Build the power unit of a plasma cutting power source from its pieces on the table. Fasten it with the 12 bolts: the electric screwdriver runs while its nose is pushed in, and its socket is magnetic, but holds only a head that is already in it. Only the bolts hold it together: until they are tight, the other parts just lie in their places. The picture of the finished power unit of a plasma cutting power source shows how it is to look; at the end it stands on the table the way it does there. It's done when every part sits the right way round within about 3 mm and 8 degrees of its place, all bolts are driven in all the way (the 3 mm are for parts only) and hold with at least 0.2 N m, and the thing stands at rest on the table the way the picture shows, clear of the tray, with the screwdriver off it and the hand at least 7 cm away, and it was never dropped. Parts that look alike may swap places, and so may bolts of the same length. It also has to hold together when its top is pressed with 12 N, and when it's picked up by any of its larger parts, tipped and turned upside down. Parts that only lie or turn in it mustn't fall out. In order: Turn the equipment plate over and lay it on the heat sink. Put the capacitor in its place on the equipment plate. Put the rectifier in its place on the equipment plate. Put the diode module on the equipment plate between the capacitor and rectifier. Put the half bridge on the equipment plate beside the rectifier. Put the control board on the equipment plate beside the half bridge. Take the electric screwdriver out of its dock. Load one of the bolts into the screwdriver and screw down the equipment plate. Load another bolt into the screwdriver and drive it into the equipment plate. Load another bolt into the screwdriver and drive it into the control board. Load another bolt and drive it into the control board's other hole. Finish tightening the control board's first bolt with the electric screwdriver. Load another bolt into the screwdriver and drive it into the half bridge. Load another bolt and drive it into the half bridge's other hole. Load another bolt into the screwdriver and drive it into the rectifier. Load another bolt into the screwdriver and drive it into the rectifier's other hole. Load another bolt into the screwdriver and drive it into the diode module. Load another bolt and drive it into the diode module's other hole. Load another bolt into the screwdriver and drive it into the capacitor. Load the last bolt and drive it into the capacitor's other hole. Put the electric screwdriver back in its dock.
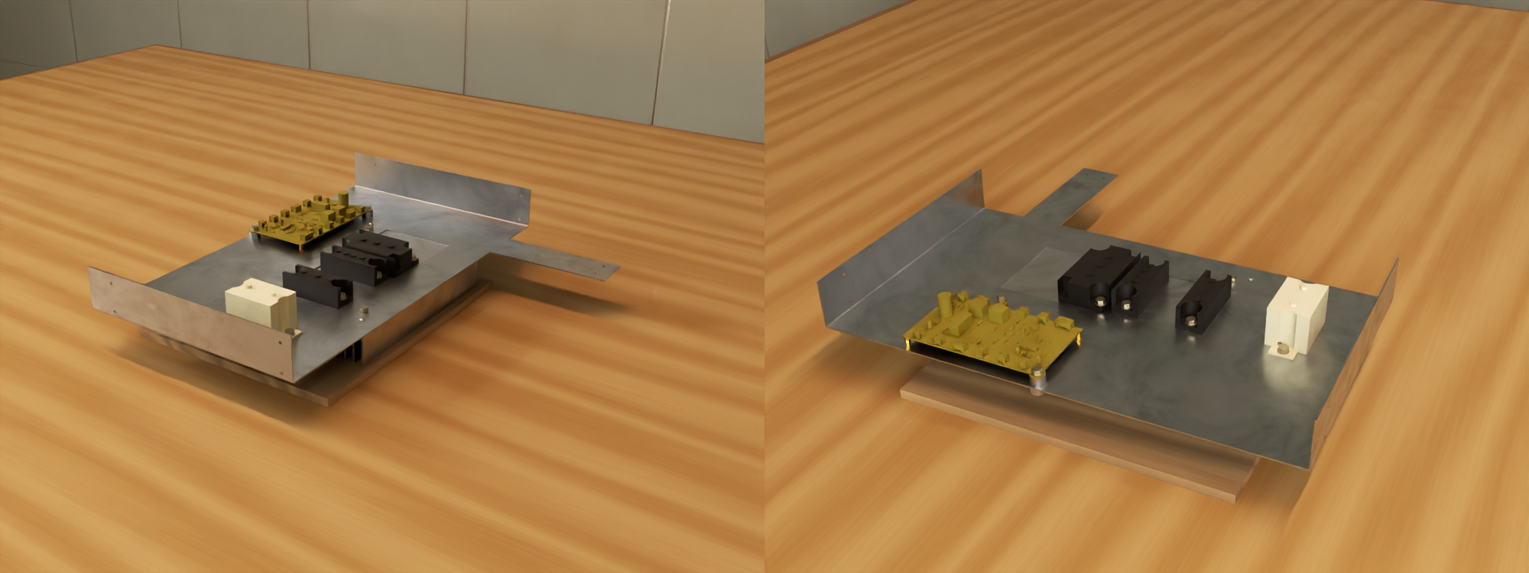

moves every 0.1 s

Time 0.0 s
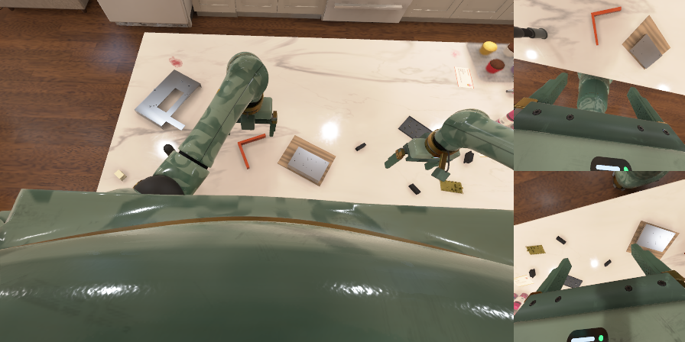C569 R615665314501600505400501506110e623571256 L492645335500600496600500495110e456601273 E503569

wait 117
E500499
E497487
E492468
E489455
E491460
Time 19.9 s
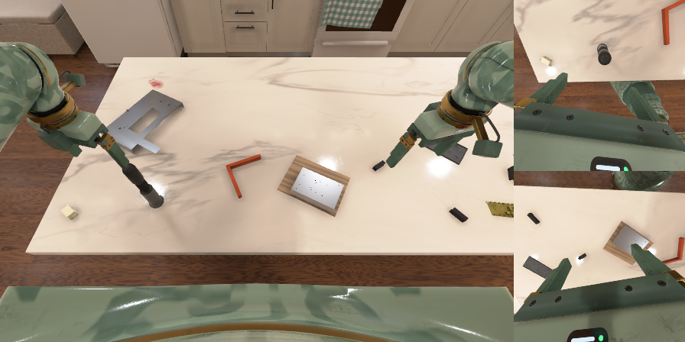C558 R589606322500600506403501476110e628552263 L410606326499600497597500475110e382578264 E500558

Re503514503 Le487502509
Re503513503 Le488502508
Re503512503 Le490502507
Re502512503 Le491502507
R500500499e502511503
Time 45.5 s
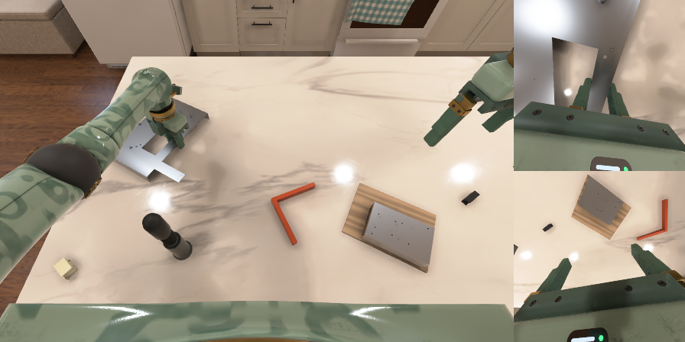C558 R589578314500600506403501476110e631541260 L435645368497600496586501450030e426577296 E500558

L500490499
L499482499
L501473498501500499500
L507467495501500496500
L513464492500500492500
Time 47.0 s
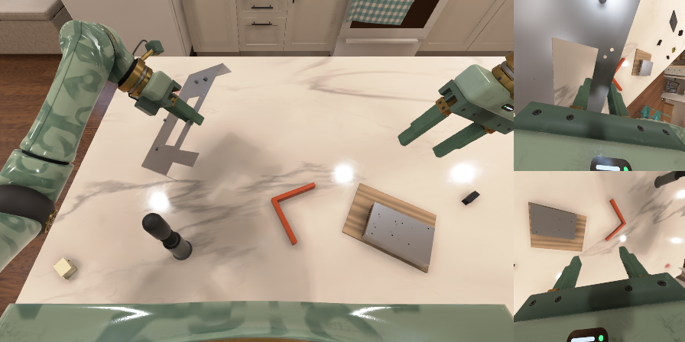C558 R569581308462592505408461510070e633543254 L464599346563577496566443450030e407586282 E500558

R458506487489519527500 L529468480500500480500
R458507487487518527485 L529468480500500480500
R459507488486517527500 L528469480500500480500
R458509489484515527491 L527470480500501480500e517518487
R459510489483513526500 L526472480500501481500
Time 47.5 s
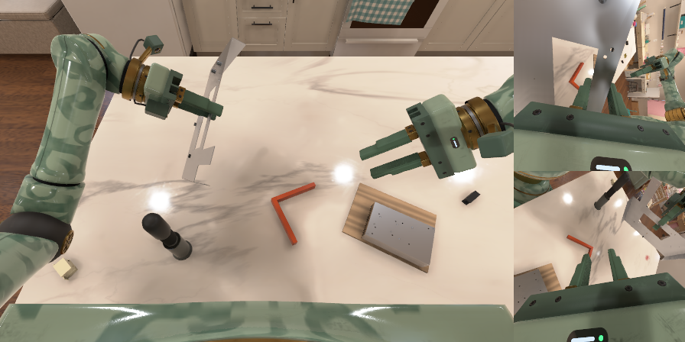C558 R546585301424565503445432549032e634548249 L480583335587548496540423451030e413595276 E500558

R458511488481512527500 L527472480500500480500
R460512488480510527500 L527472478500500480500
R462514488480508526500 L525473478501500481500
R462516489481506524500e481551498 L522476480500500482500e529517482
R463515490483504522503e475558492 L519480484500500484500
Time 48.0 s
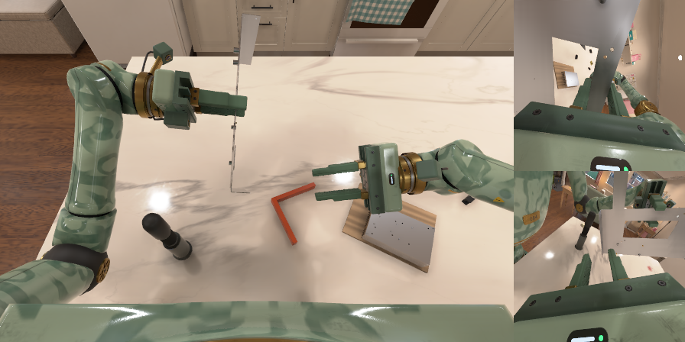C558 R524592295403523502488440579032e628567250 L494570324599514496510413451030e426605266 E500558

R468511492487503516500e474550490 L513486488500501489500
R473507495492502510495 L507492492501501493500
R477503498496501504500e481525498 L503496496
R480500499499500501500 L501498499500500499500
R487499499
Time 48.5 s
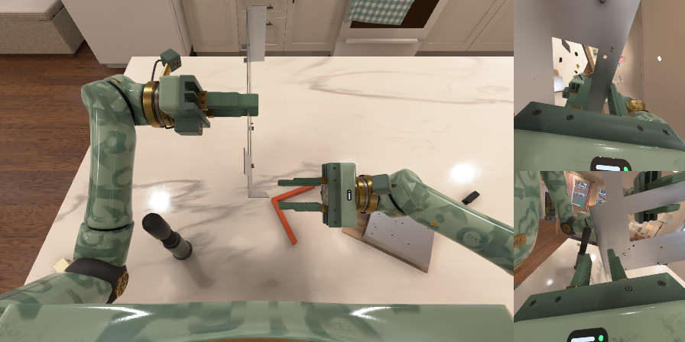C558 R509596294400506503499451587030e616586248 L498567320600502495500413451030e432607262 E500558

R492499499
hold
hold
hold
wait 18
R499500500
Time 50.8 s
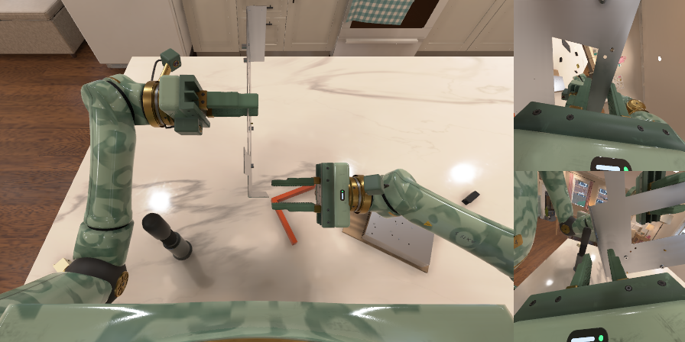C558 R507596294400506503499450587030e615586249 L498567320600502495500413451030e432607262 E500558

R497500500
R494500500499500500500
R491500501
R489500500499500499500
R488500499
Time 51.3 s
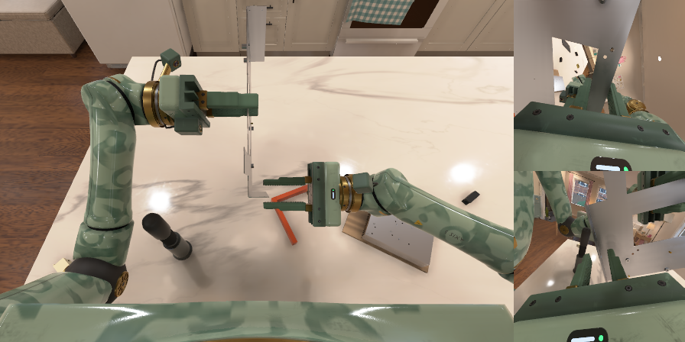C558 R503596294400506502499452588030e613588251 L498567320600502495500413451030e432607262 E500558

R489499499
R490499500
R492499500
R495500499
R497500499
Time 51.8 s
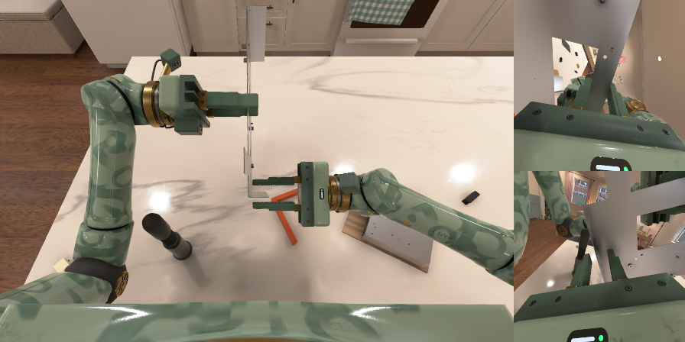C558 R498596294400507502499452588030e611589253 L498567320600502495500413451030e432607262 E500558

hold
hold
R500499500500500500470
hold
R500500499
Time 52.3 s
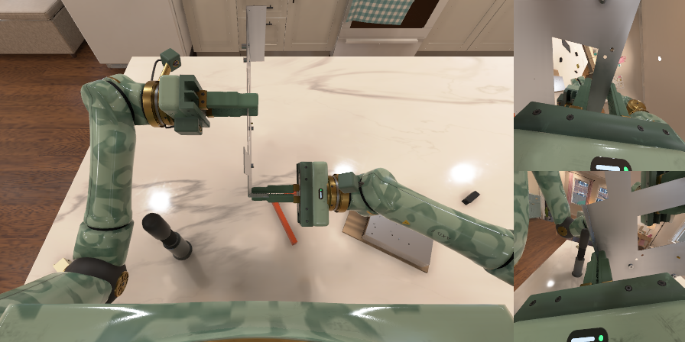C558 R498596294400506503499452588001e610589254 L498567321600502495500413451030e432607262 E500558

hold
L500499499
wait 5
L500499499501500500522
hold
L500500499500500500500
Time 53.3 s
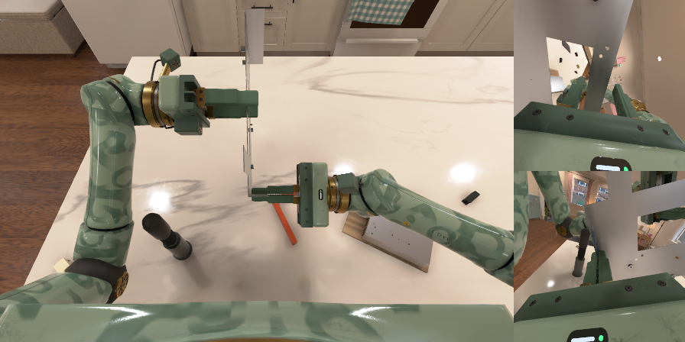C558 R498596294400507503499453588001e610589254 L498566320600502496500413451052e432607262 E500558

hold
hold
hold
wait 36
R501498499
R502499499 L497499499
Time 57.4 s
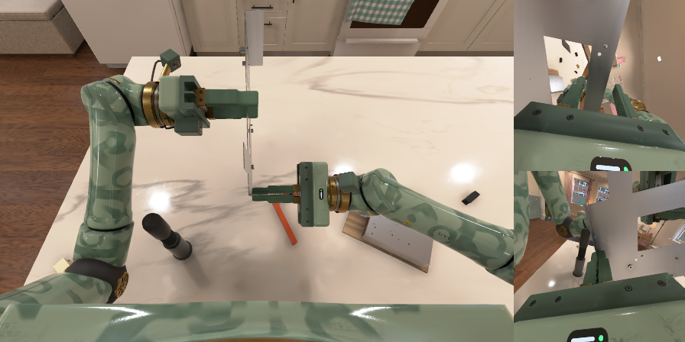C558 R499596294400507502499453588001e611589254 L498567320600502496500413451052e432607262 E500558

R503499500 L492499499
R504499500 L486500499
R505499499 L482500499
R506498499 L481499499
R506498499 L482499499e489499498
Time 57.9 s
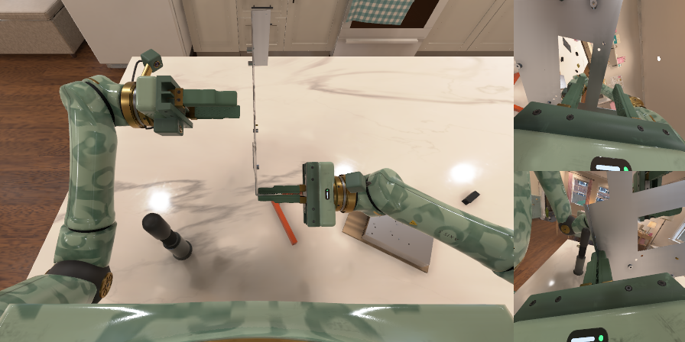C558 R501596294400507502499453588001e612588252 L490567320600502496500413451052e426607261 E500558

L488500499
R502499500 L494500500
R501499500
hold
hold
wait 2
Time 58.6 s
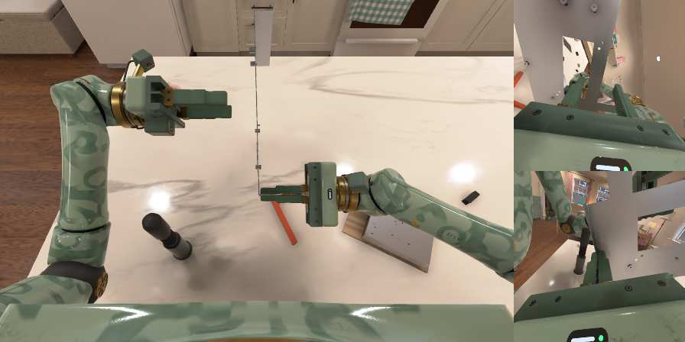C558 R502596294400507502499453588001e613588252 L487567320600502496500413451052e424606261 E500558

B498498500
B493493500
B485486500
B478480500
B473475500
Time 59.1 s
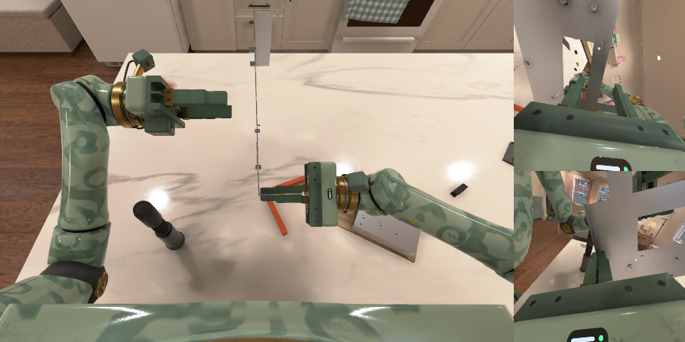C558 R502596294400507502499453588001e611588253 L487567321600502496500413451052e422607263 E500558

B470471500
B468469500
B468470500
B470473500
B475478500
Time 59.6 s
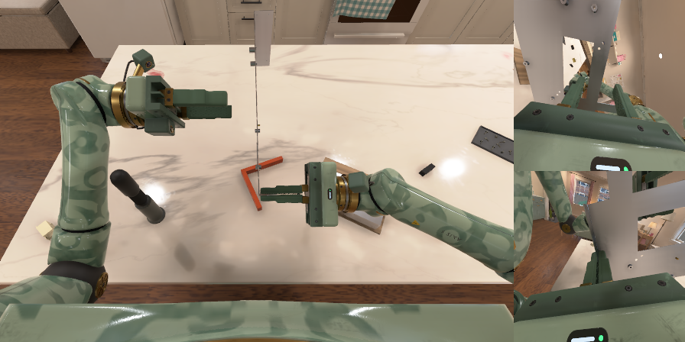C558 R502596294400507502499453588001e611588254 L487567321600502496500413451052e422607263 E500558

B482484500
B490490500
hold
hold
hold
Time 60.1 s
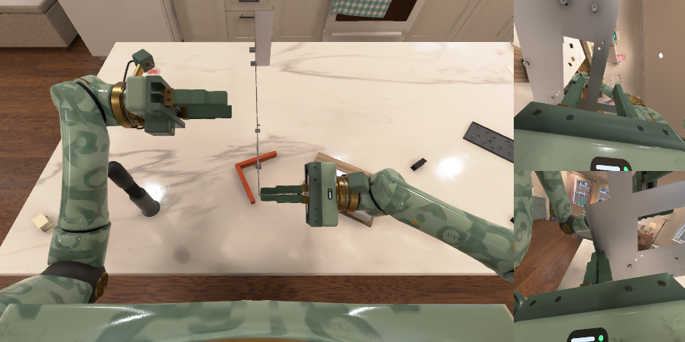C558 R502596294400507502499453588001e613588251 L487567320600502496500413451052e424606261 E500558

hold
hold
hold
hold
hold
hold
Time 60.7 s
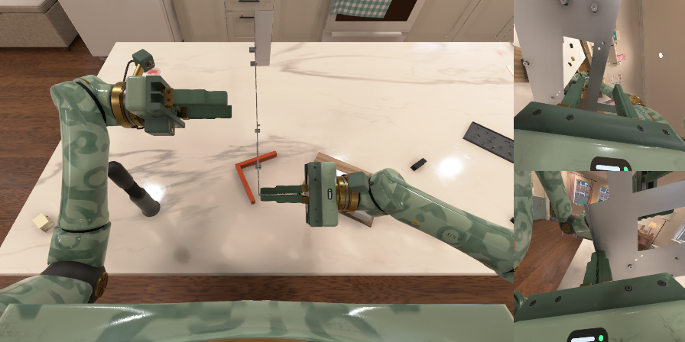C558 R502596294400507502499453588001e613588252 L487567320600502496500413451052e424606261 E500558

hold
R500500499500500500500
hold
R500499500
R500498500
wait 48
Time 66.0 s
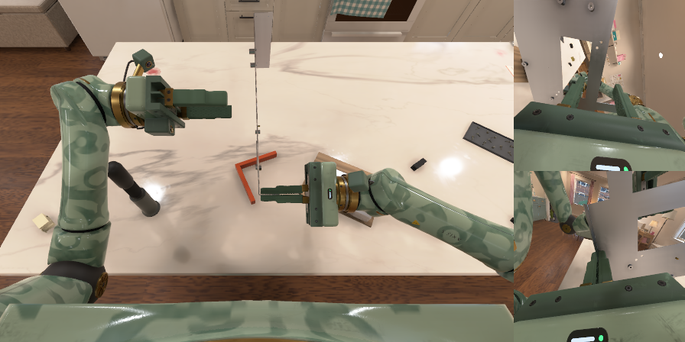C558 R502596294400507502499455589001e613588252 L487567320600502496500413451052e424606261 E500558

R504499500503500498500
R509499500504500495500
R518500502505499491500
R528503504507499486500
R534503505509499483500
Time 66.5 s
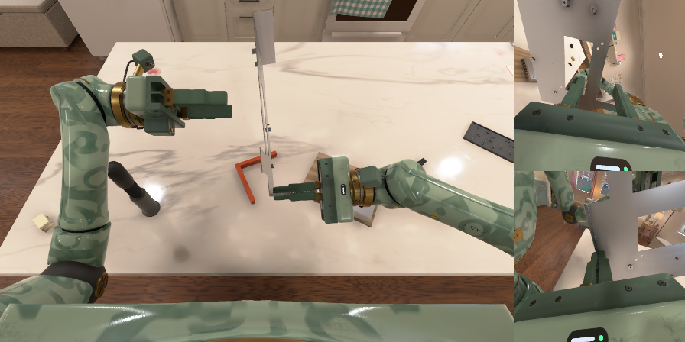C558 R510597295402522502491451587001e620579253 L487567320600502496500413451052e424607261 E500558

R537502505510498481500 L500500499500500500503
R538503505509497481500 L502503499499500503500
R540505506509497481500 L504507498498500506509
R541507506509497481500 L509516497497499513500
R540508505508496481500 L513526496495499520510
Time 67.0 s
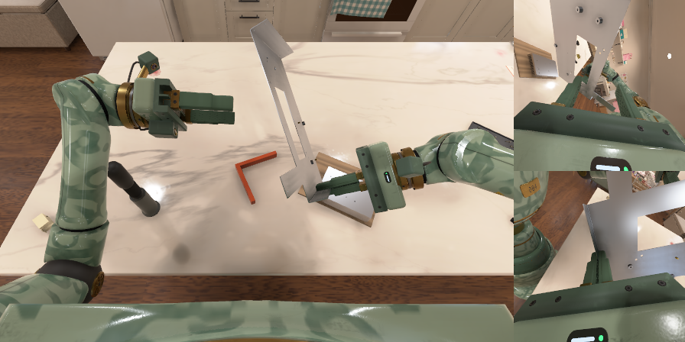C558 R532600298418557503467448578001e630560252 L489571320599513496509412454062e422606262 E500558

R539508506508495482500 L515533494493498525500e489492511
R540509507508495482500 L516537492492497527509
R541510506507495482500 L518539491493497528500
R542510506507495481500 L518540491493496529510e499487522
R541511507506494481500 L517540492493495529500
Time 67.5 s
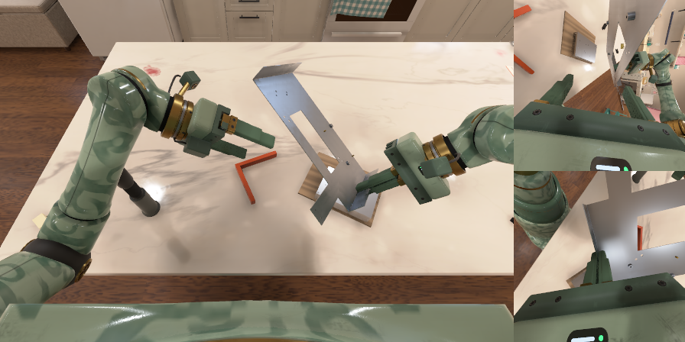C558 R554606301444583503441458569001e633551249 L498590315581559496554423467091e418600270 E500558

R540512507506493482500 L516541492494494529507e512487524
R541514506505493482500 L514542492495494529500
R543515505504493482500 L514542492496493529500e523488523
R543515506504493482500 L514543492496493529500
R542515507504493482500 L515543492497492528500
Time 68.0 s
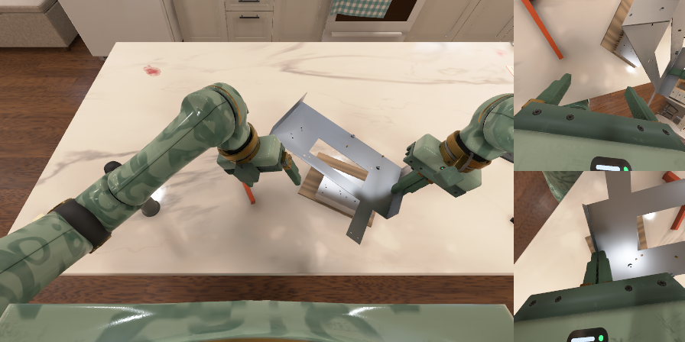C558 R578614304479598504420481557001e633550249 L506612311539592496590461482098e428594283 E500558

R538517506503493483500 L513539493498492527500e538489515
R533518505502494485500 L511533494498493524505
R523519503502496490500 L508524495499495518500
R512519501502497496500 L504515496500497511500
R503516500501498500500 L502506497500499504497
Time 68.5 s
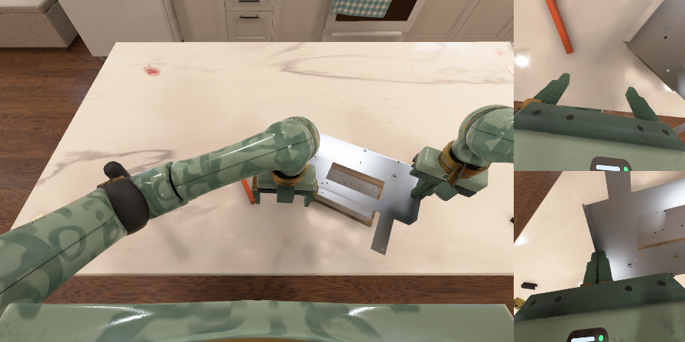C558 R593625306504600505413501549001e632553251 L511628308501600496600499493103e445589288 E500558

R499513499
R498509499
R498504499
R498500499
L499500499
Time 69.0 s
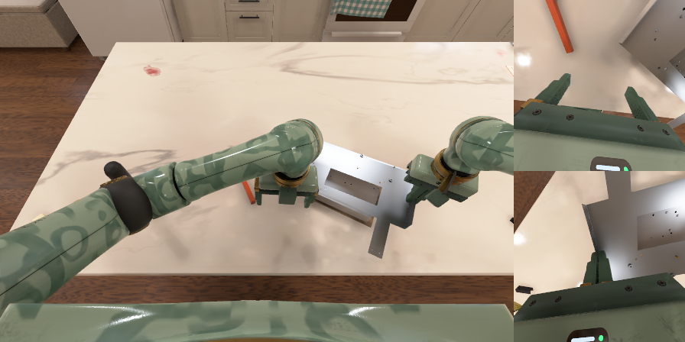C558 R593630306504600505412502548001e632555251 L512628308500600496600499493100e446589288 E500558

R499498500
hold
hold
L500499500
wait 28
R499499500
R499499500501501502500
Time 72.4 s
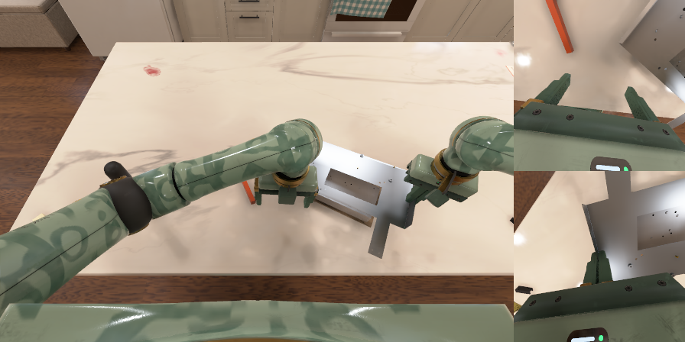C558 R593630306504600505412501548001e632555251 L512628308500600496600499493100e446589288 E500558

R500501501502501503500
R500502501502502503500
R500505501501502503500
R500507501
R500508500
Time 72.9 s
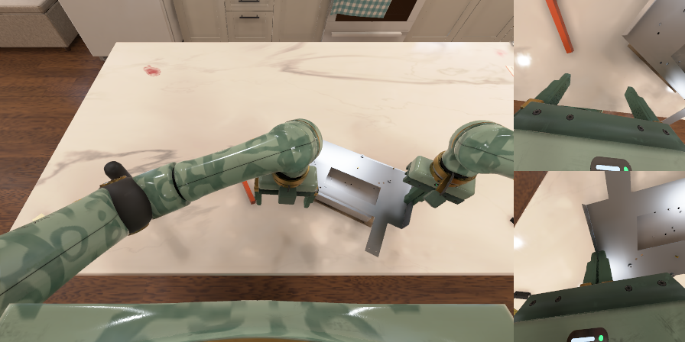C558 R594633307502600505414499550001e631556251 L512628308500600496600499493100e446589288 E500558

R499509499502500502500
R499509500
R499508500
R498506500
R499504500
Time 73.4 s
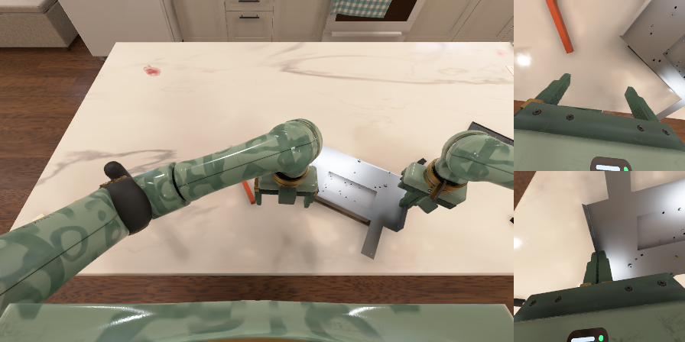C558 R593638307502600506414499550001e631558251 L512628308500600496600499493100e446589288 E500558

R500502500
R499501500
R499500500
hold
R499499500
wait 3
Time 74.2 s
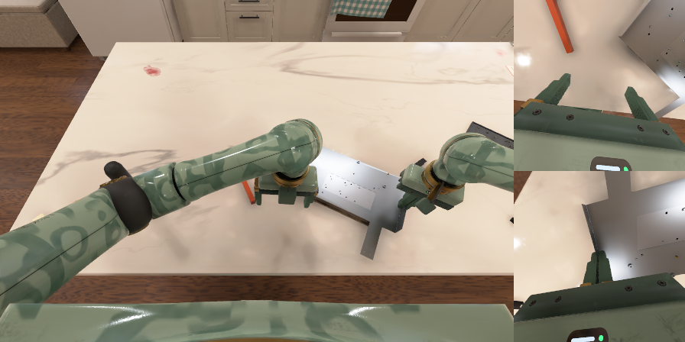C558 R594640307501600506414498550001e630559252 L512628308500600496600499493100e446589288 E500558

R499499500501500501500
Re500504496
hold
hold
hold
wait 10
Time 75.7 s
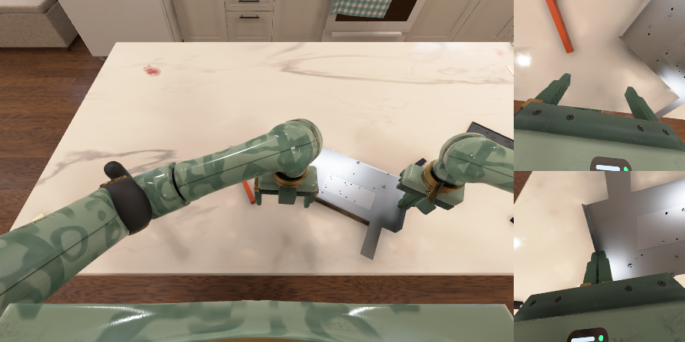C558 R594640307501600506413498550001e630560251 L512628308500600496600499493100e446589288 E500558

R499499500501500501520
hold
hold
hold
hold
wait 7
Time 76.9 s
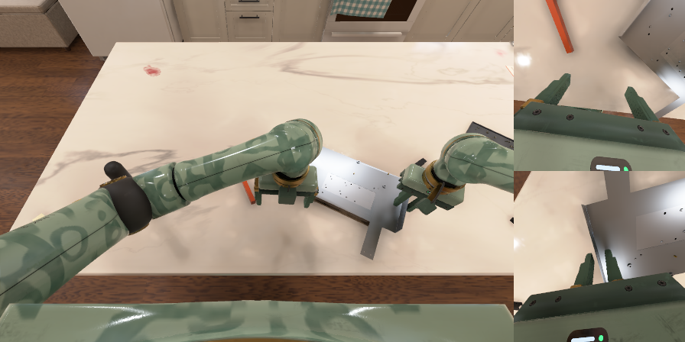C558 R593640307500600506413497550021e630560251 L512628308500600496600499493100e446589288 E500558

hold
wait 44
R500499499 L499500499501500500503
R500496499 L495499497501502499500
R500492499 L489499494500505498492
R500485499 L477497489500510496500
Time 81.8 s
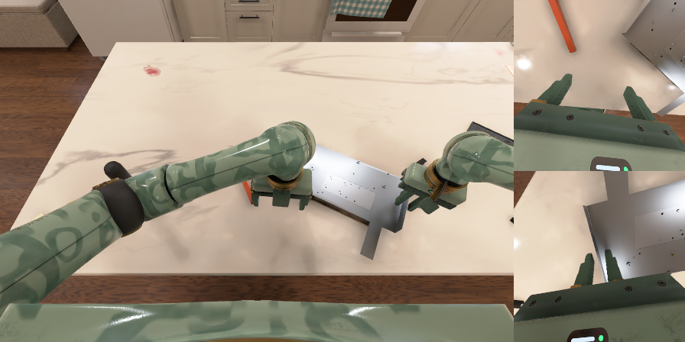C558 R593637307500600506413497550021e631559250 L508628306503600497599497488095e443590287 E500558

R500478500 L466495484500515493495e456512487
R499471501500497500500 L458494480500517492500
R498465503500492500500 L453494479500517493495
R497460503500484499500 L451496480500516495500e447504475
R495456503500477499500 L449498482500515497495
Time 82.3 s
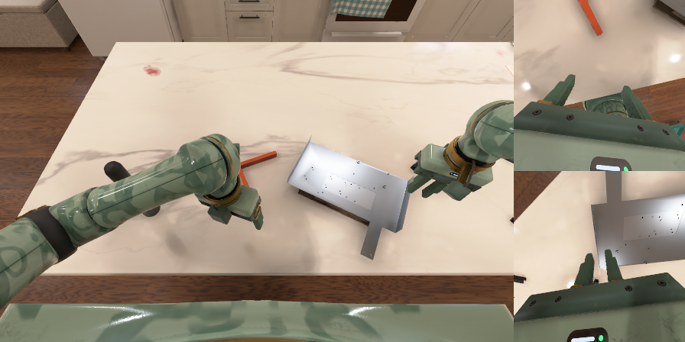C558 R593619308500600507406498534021e633552249 L484625297514599495590485458080e415594278 E500558

R493452505500473499500 L448498484500513498500
R490451506499471499500 L450498486500510499496e453491471
R490453507499471499500 L450498488500509500500
R492460507499473499500 L451498490500508501495
R494469506500480499500 L449498492500506501500e460480469
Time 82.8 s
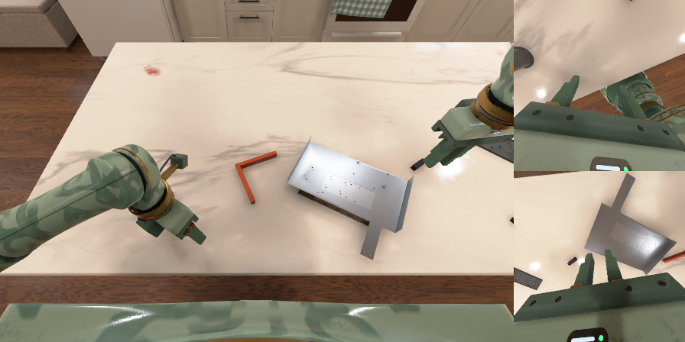C558 R589595312498600507401499484021e632548255 L458624291515599493580484443071e389588262 E500558

R496481503500488499500 L450500494499504502495
R499491501499494499500 L450501494499503503500
R500498500499498500500 L449501496500502503495
L449502498500501503500e472466471
L448502499499501503496
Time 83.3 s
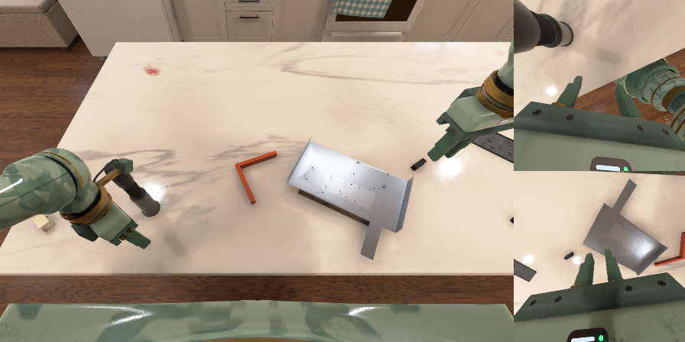C558 R589591313498600506403500476021e631547257 L430625290510599492578487439057e370572245 E500558

R500499500 L448503501500500504500
L449503503500500504497
L450504504500499503500
L450504505500499503500
L449505507
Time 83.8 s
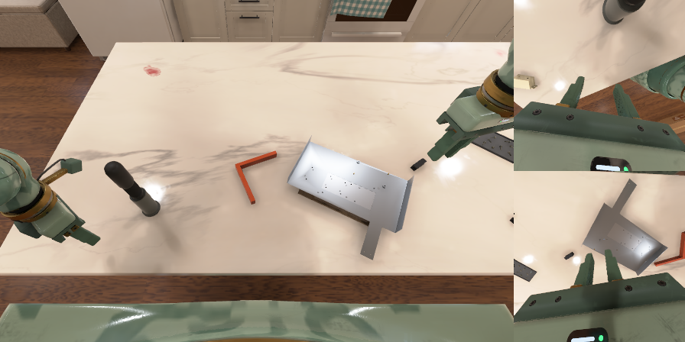C558 R589591313498600506403500476021e631547257 L402627292505600492579491440054e361549238 E500558

L450505509501500502500
L450505511502500503500
L450506513502500503500
L449507515502500503500
L450508516502500502500
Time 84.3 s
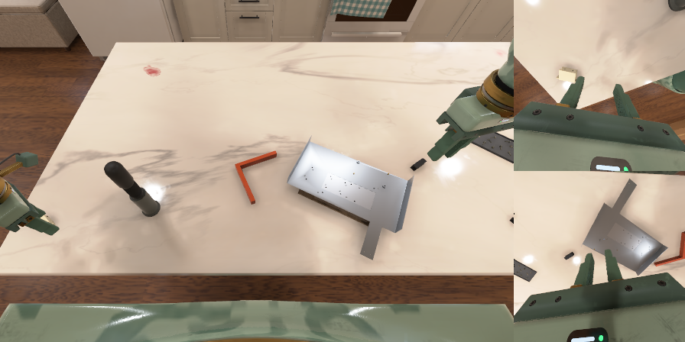C558 R589591313498600506403500476021e631547257 L374630299501600495580496440054e360539238 E500558

L455510515502500502500
L463512513502500503500
L477515508
L488517504
L496513502
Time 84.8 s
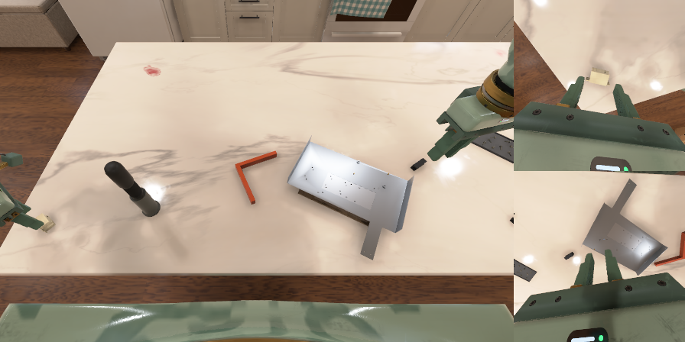C558 R589591313498600506403500476021e631547257 L360638304499600497580499440054e362551238 E500558

L500508501
L501504500
hold
hold
hold
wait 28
